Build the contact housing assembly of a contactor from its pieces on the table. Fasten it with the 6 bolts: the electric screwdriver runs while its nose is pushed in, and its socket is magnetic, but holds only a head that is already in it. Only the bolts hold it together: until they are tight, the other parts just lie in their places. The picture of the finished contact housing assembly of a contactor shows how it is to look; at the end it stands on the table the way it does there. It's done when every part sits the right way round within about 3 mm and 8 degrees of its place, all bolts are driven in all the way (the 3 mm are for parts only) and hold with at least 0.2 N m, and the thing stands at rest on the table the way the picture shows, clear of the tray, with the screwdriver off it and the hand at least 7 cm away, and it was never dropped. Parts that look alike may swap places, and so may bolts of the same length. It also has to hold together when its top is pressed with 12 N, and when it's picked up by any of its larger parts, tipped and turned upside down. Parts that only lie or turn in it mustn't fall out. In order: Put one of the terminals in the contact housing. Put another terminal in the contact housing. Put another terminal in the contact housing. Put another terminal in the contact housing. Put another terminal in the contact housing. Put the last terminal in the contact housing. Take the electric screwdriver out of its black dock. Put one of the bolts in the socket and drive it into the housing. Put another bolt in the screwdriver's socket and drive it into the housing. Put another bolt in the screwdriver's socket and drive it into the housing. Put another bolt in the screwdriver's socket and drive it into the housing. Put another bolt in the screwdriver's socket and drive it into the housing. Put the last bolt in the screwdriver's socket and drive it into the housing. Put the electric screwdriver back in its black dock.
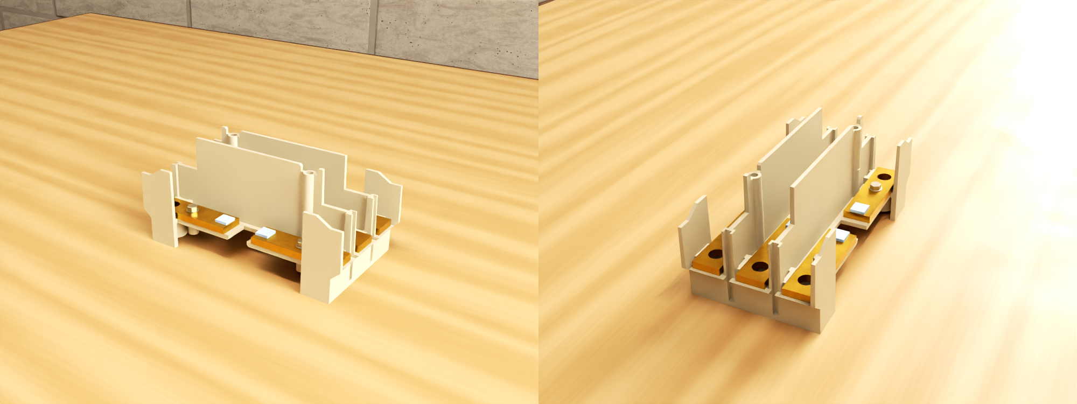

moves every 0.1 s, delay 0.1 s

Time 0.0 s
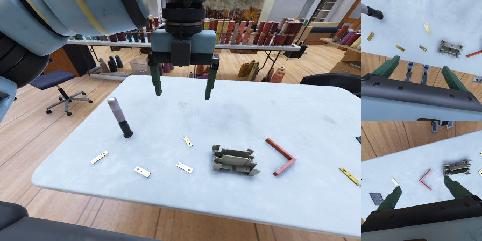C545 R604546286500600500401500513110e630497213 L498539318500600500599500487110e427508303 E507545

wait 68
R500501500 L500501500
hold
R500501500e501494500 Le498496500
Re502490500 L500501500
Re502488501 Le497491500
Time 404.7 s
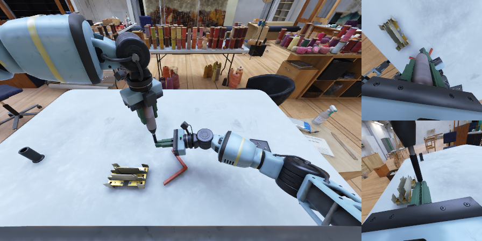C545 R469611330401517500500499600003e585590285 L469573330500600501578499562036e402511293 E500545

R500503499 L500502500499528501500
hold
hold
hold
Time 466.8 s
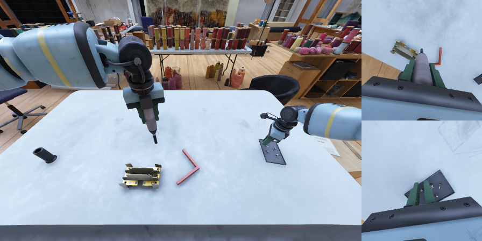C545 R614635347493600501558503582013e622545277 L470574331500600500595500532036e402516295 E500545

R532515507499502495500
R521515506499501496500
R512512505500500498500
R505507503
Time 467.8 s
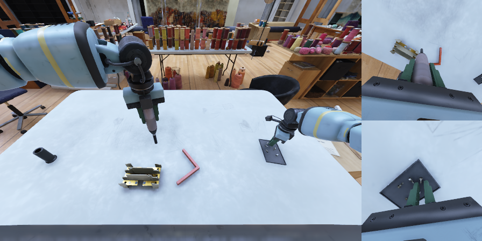C545 R627643351500600500559500580013e616553282 L470574331500600500595500532036e402516295 E500545

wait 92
R500502500500501500500
R500504500500502500500
R500505500500503500500
R500505500500504500500e496501503
R500505499500503500500
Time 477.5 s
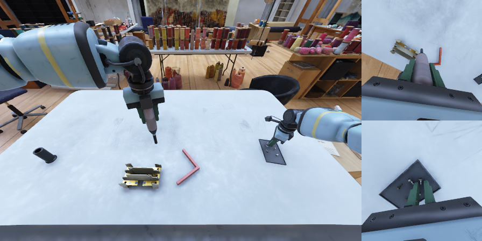C545 R627644351500600500561500579013e616554283 L470574331500600500595500532036e402516295 E500545

R501504499500502500500
hold
R500501499500501500500
R500501499500500500487
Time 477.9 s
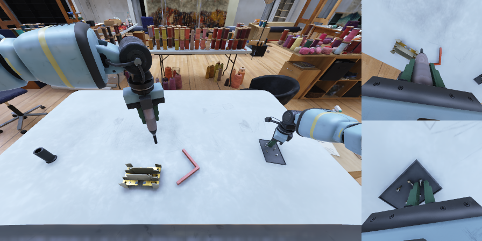C545 R628646351499600500564500577013e615555284 L470575331500600500595500532036e402516295 E500545

hold
hold
hold
hold
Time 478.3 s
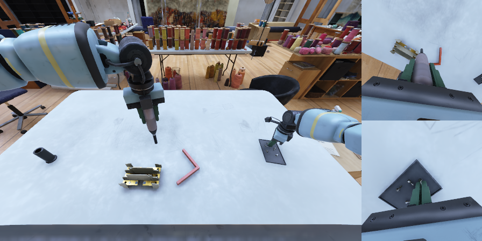C545 R627646351500600500564500577003e615555283 L470575331500600500595500532036e402516295 E500545

hold
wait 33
R500500499
R500496499
R497491499
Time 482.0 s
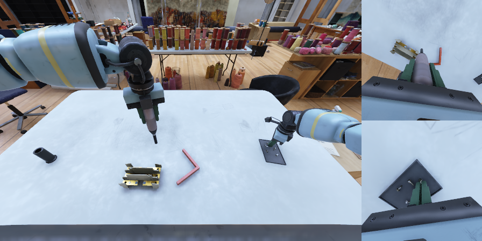C545 R627646350500600500564500577003e615555283 L470575331500600500595500532036e402516295 E500545

R489485498500499503500
R477485496500497506500
R464488494500495510500
R454491492501494513500e509492492
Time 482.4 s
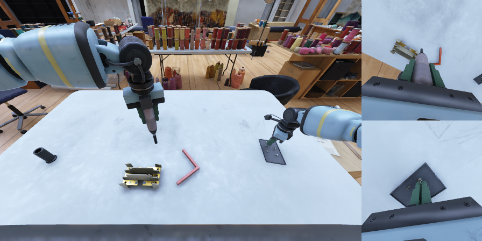C545 R620640349494600500562504579003e618550281 L470574331500600500595500532036e402516295 E500545

R450493492501493514500
R448494493501493515500
R447495493501493515500
R446494494502493515500e502502498
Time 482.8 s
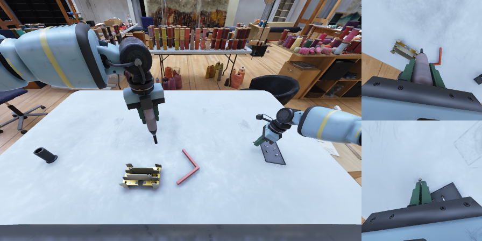C545 R599638346473596500552514585003e621549278 L470575331500600500595500532036e402516296 E500545

R445494492503493515500
R445494492503494515500
R446492493503494515500e498507501
R446493493504493515500
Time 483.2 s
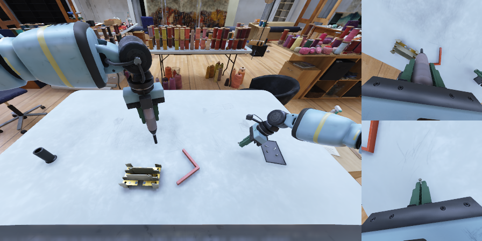C545 R575634343453588500539520590003e622550277 L470574331500600500595500532036e402516295 E500545

R445494492504494516500
R445495491504494516500e495512503
R447494491505495515500
R448493492505495515500
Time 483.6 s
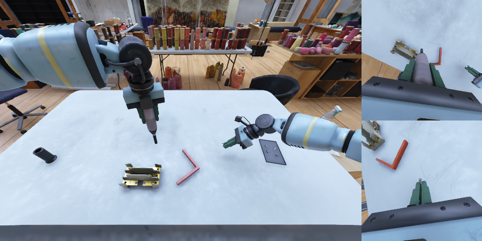C545 R551631339434575500525522594003e620554278 L470574330500600500595500532036e402516295 E500545

R449492492505495515500
R448492492506495515500
R447491492506496515500e486519505
R447491493506496515500
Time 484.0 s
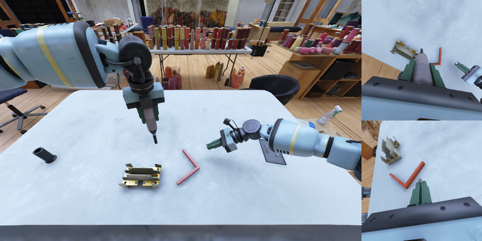C545 R528628336419559500514518597003e616562280 L470574330500600500595500532036e401516295 E500545

R448491493507496515500
R448492492506497515500e480533501
R448490494507498515500
R449491494507498514500e473535498
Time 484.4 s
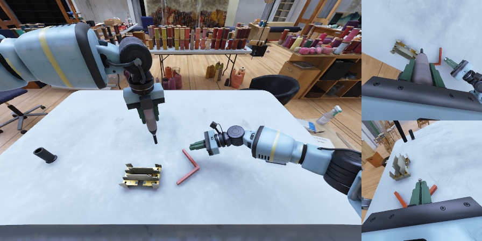C545 R506624333408540500505511599003e608574282 L470575331499600500595500532036e402516295 E500545

R450491494507498514500
R453492494506498512500
R455494495504499510500
R459495497503500507500
